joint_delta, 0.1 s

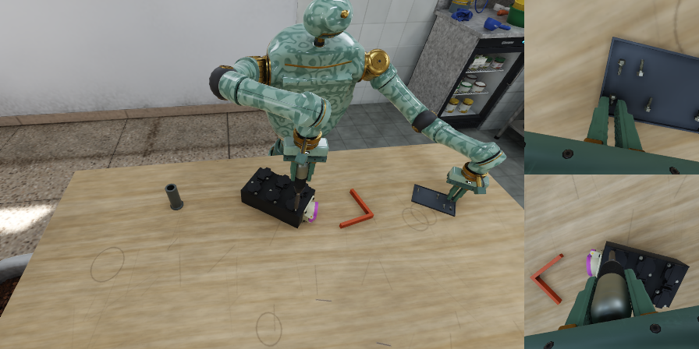R joints 125 25 -101 74 -110 113 20, 607 -153 245, 4 0 -100, -16 -99 0, 34. L joints 55 41 -16 72 95 -136 -165, 568 463 19, 0 0 -100, -58 -82 0, 9. Torso joints 211. Base. Camera 1116 -328 797, -69 8 -72, 12 99 1

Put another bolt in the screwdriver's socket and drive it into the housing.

R501499500499500501499490 L498500501499497503497501 B500500500
